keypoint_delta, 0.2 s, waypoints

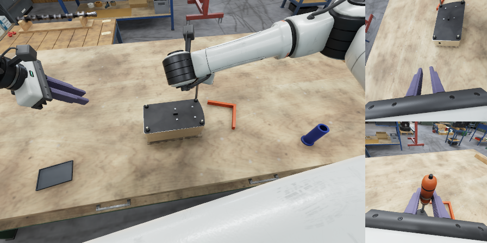R 59 372 480, 25 60 76, 95 0 -31, 32. L -327 389 373, 31 84 44, 47 26 -84, 22. Base. Head -16 55. Camera 1356, 0 82 58, 100 0 0

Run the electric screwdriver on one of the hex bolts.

R501500501530500489470500510 L500501500500500500500499500 B500500500 E500500
